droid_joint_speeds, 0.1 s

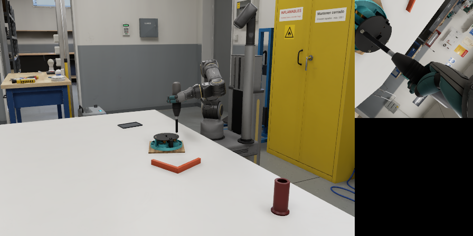R joints -43 19 24 89 -88 89 24, 434 261 201, 46 -86 -21, 88 47 -1, 0, tips 14 38 101, 17 42 103, 4 31 101. Torso joints 310. Base. Camera 971 1521 448, -41 -88 -23, -91 42 -1

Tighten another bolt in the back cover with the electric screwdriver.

[0.01, -0.01, 0.00, 0.08, 0.00, -0.02, 0.07, 1.00, 0.000, 0.000, 0.000, 0.000, 0.000, 0.000, 0.000, 0.000, 0.000, 0.000, 0.000, 0.000, 0.00]
